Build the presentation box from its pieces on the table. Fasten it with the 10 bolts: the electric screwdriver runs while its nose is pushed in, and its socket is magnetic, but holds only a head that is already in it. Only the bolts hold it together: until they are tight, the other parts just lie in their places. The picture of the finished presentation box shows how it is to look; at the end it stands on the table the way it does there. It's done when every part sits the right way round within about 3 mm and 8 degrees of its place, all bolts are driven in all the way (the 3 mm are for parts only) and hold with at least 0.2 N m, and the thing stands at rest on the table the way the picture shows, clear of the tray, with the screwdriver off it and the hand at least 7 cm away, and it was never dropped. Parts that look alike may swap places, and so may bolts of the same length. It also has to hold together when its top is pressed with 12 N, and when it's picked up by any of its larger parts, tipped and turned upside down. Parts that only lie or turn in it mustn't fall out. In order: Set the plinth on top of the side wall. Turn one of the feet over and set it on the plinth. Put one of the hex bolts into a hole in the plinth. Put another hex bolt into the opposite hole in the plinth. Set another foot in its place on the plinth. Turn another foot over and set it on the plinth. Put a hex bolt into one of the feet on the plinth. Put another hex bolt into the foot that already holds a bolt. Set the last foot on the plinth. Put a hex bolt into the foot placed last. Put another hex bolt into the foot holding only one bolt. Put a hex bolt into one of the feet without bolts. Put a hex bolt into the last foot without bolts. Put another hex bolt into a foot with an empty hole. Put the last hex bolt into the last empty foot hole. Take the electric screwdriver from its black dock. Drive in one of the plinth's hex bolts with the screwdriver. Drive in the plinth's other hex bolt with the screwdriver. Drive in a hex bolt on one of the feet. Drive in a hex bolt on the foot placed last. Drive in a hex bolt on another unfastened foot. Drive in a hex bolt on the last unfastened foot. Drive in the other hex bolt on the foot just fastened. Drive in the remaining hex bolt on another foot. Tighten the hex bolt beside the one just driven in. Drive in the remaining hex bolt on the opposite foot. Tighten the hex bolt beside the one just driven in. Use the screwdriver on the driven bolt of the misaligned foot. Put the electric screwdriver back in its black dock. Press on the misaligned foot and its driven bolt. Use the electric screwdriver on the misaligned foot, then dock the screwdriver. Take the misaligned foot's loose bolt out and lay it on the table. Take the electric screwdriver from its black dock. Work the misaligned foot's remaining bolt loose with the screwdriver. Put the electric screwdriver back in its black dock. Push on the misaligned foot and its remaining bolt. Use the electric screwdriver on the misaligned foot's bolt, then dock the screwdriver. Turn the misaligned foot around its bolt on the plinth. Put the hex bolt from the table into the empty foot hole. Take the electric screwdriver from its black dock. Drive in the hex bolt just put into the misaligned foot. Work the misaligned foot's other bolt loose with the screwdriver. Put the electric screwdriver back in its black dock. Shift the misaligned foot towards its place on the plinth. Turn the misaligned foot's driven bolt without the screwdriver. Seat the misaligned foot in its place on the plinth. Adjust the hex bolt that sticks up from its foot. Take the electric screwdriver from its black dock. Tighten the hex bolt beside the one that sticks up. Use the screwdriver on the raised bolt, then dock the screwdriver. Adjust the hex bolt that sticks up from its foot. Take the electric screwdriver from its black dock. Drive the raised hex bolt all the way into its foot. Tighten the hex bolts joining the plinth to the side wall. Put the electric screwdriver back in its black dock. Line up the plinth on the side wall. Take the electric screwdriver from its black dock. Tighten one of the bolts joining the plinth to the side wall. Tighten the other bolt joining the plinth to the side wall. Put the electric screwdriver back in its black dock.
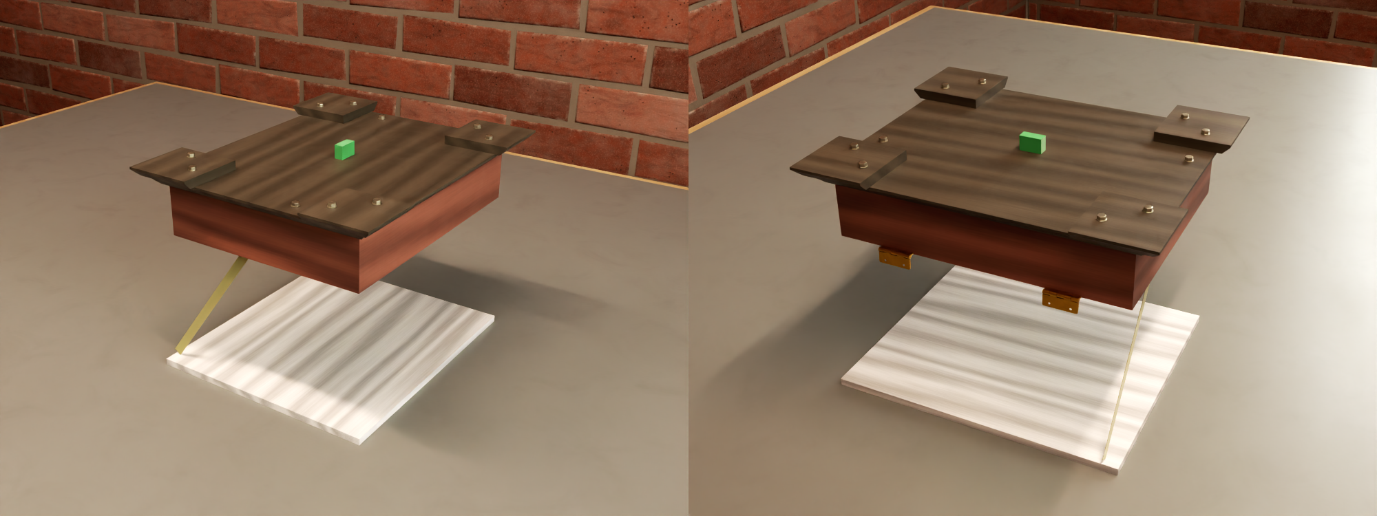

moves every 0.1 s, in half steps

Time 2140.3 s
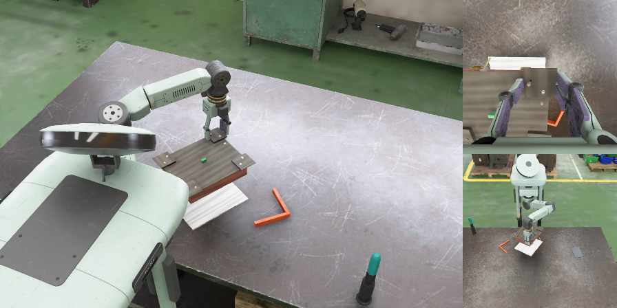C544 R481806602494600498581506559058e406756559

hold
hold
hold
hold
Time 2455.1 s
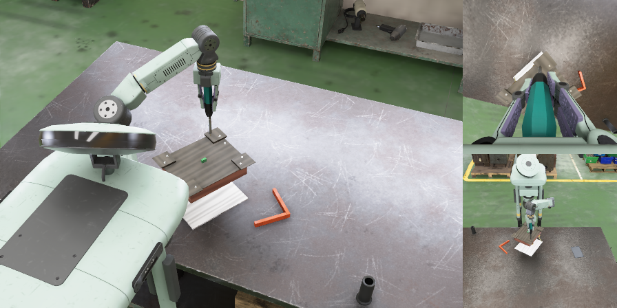C544 R476772601500600500600500491027e406747555

hold
hold
hold
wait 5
R500498500
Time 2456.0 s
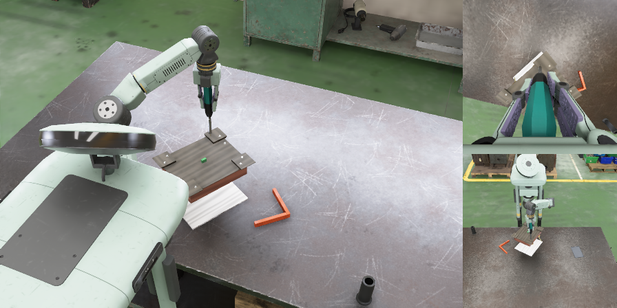C544 R476772601500600500600500491027e406747555

R500496500500496500500
R500494500500484500500
R500492500500468500500
R500494500500450500500
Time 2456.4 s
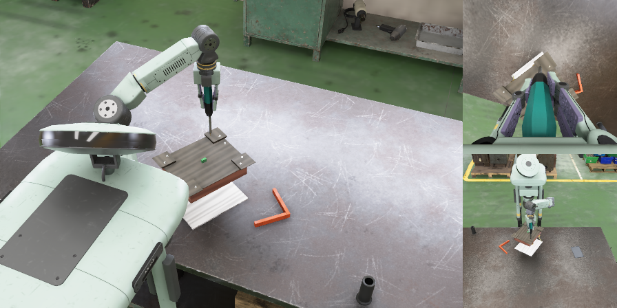C544 R476772601500600500600500502027e406746555

R500498502500438500500
R500498502500434500500
R500498502500432500500
R500498502500432500500
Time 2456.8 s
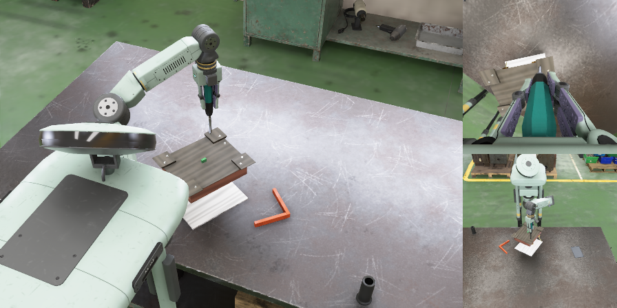C544 R476772601500600499589501546027e407743553

R500498502500434500500
R500498502500432500500e500502502
R498498500500434500500e499510506
R500498500500432500500
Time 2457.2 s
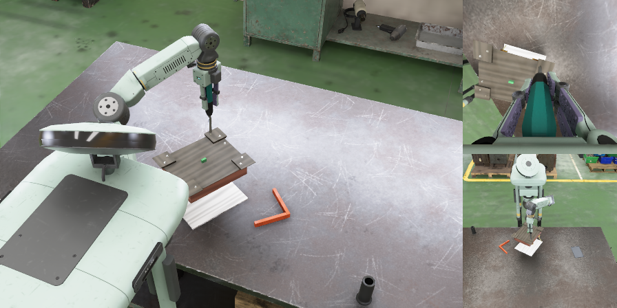C544 R476772602500600499557501582027e407742552

R500498502500432500500
R500496502500432500500e502500502
R500498502500434500500e499510506
R500500500500442500500
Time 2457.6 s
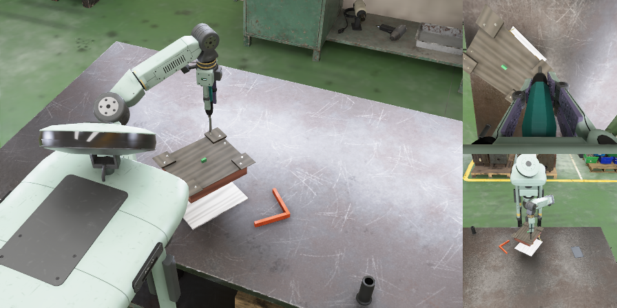C544 R476772602500600499513501599027e407742552

R500500500500454500500
R500498500500472500500
R500500500
R500500500500498500500
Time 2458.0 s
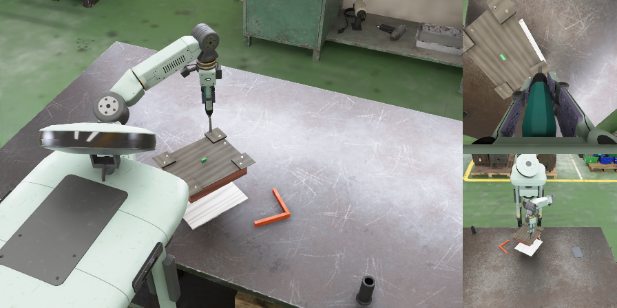C544 R476772602500600499491501600027e407741552

hold
hold
hold
hold
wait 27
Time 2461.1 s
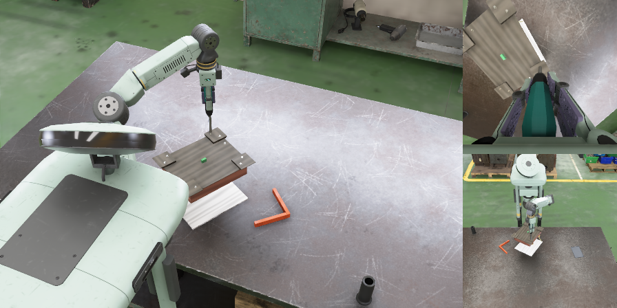C544 R476772602500600499490501600027e407741552

hold
hold
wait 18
R500500498
hold
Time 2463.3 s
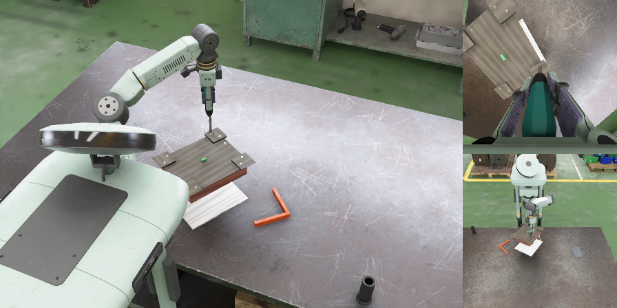C544 R475772602500600499490501600027e407741551

R500500500
R500500500
R500502500
hold
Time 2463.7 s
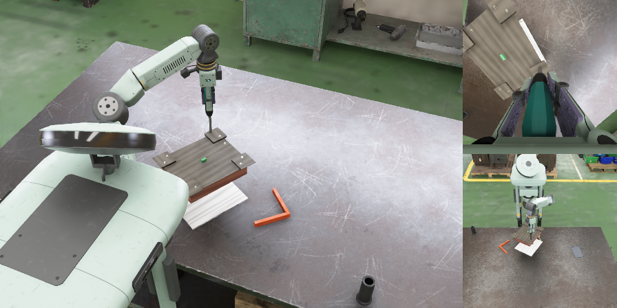C544 R476773602500600499490501600027e407741552

R500500500
hold
hold
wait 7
R500500500
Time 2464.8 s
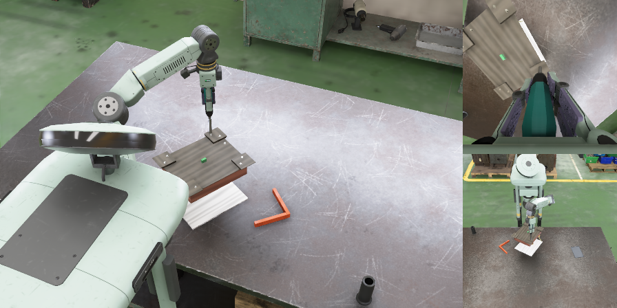C544 R476773602500600499490501600027e407741552

R500502498
R500504498
hold
R500502500
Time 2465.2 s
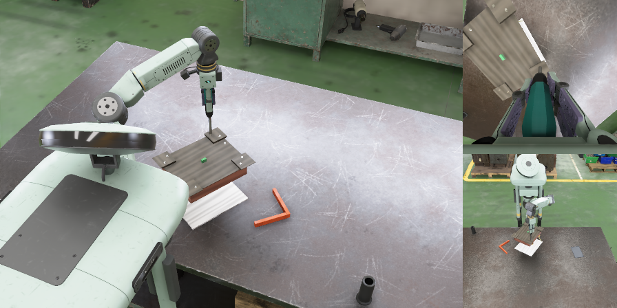C544 R476774602500600499490501600027e406741552

R500502500
R500504500
hold
R500502500
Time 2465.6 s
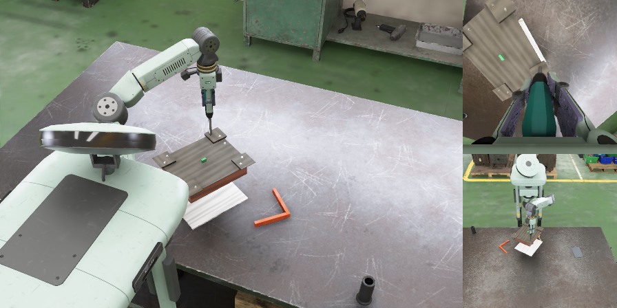C544 R476775602500600499490501600027e406742552

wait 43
R500502500
R500504500
R500506500
R500508500
R500508500
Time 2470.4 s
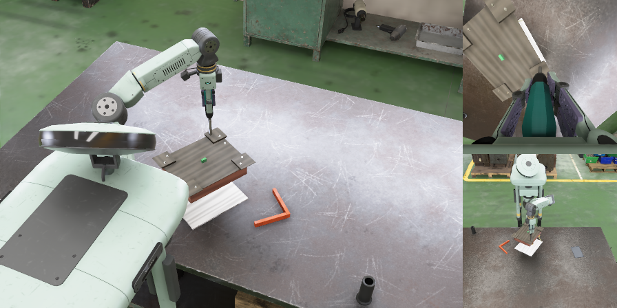C544 R476775602500600499490501600027e406742552

R500508500
hold
hold
hold
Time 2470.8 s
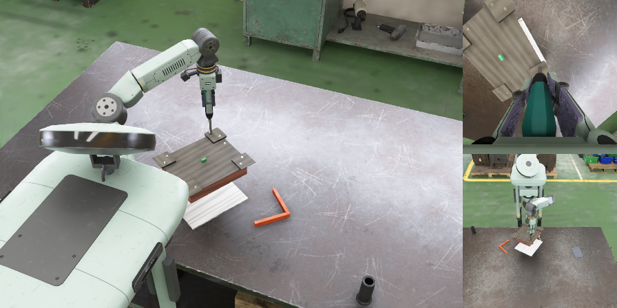C544 R475775602500600499490501600027e405742552

hold
R500508500
hold
hold
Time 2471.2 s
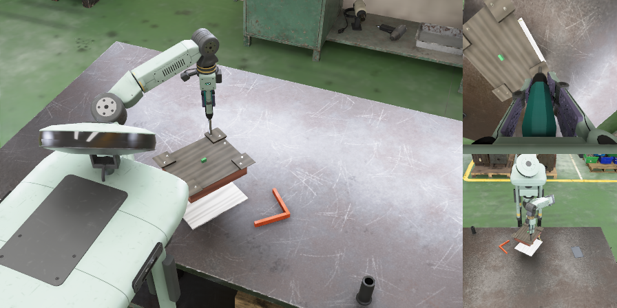C544 R475775602501600500490501600027e405742552

hold
hold
hold
hold
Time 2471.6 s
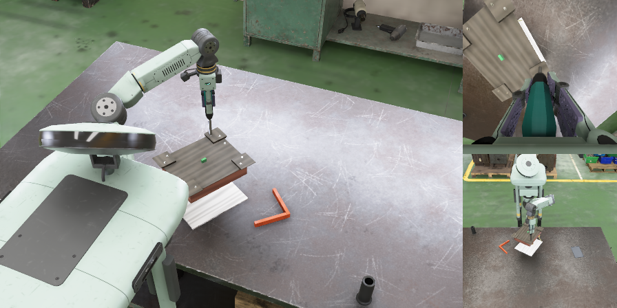C544 R475776602501600499490501600027e405742552

R500508502
hold
hold
hold
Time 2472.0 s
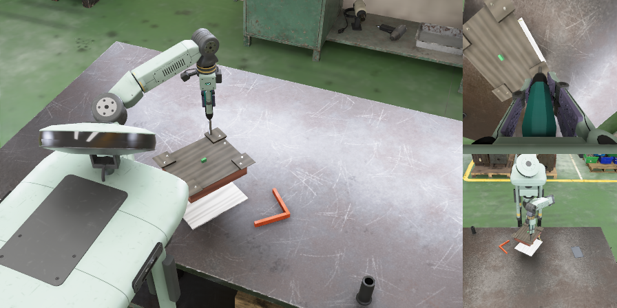C544 R475776602501600499490501600027e405742552

hold
hold
R500508500
hold
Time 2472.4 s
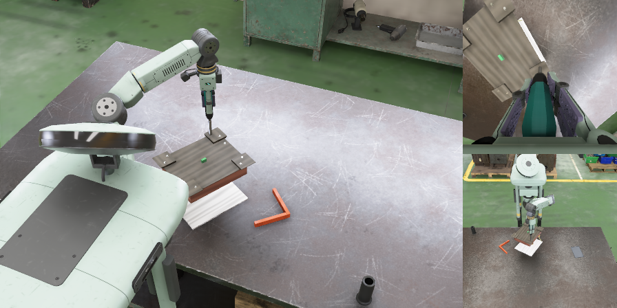C544 R475776602500600499490501600027e405742552

hold
hold
hold
R500508500
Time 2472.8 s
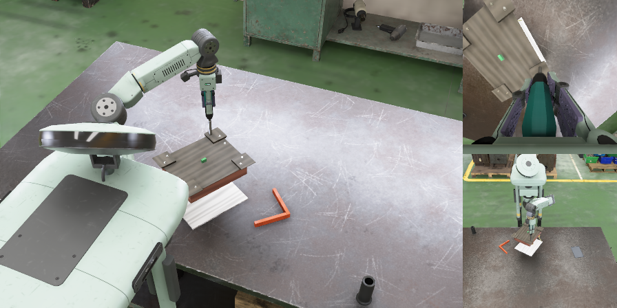C544 R475776602501600499490501600027e405742552

hold
R500506500
R500500502
R502496502
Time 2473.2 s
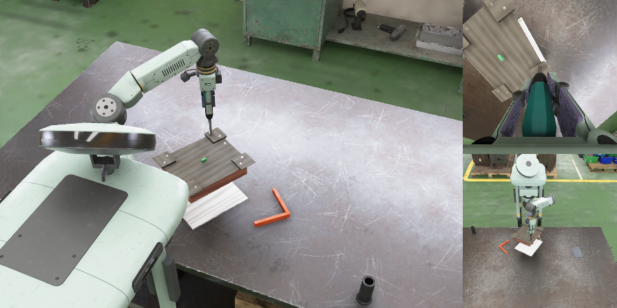C544 R475776602501600499490501600027e405742552

R502498500
hold
hold
hold
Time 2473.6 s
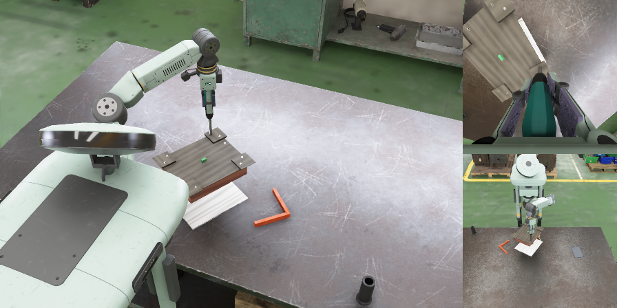C544 R476776602500600499490501600027e406742552

hold
hold
hold
hold
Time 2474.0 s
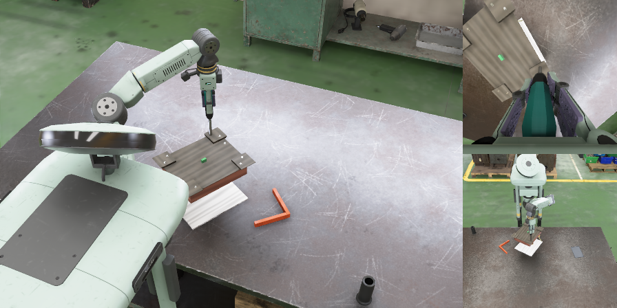C544 R476776602500600499490501600027e406742552

hold
hold
hold
hold
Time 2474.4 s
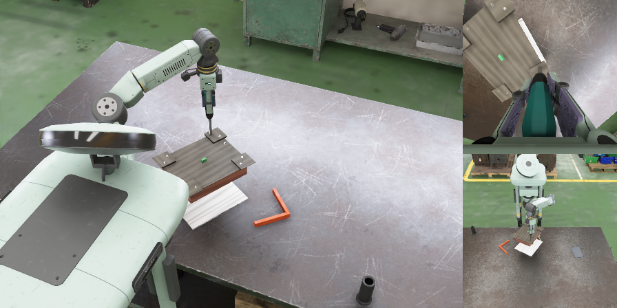C544 R476776602500600499490501600027e406742552

hold
hold
hold
hold
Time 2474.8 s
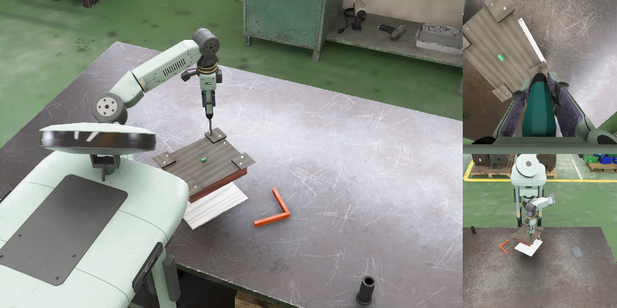C544 R476776602500600499490501600027e406742552

hold
hold
hold
hold
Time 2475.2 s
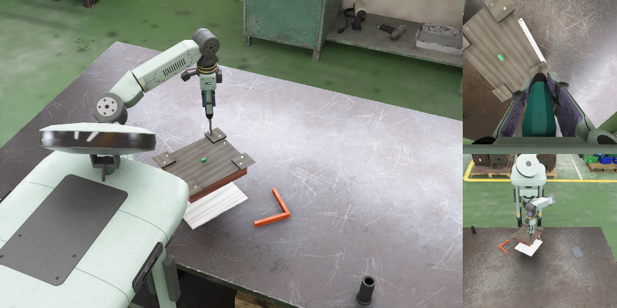C544 R476776602500600499490501600027e406742552

hold
hold
hold
hold
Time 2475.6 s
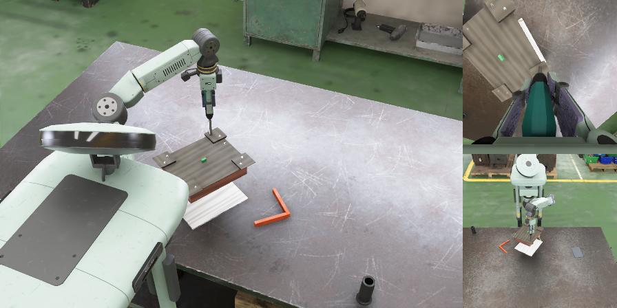C544 R476776602500600499490501600027e406742552

hold
hold
hold
hold
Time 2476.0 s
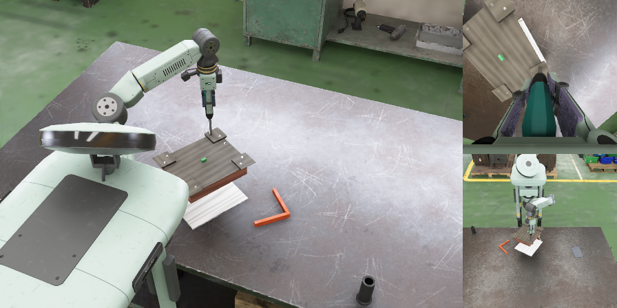C544 R476776602500600499490501600027e406742552

hold
hold
hold
hold
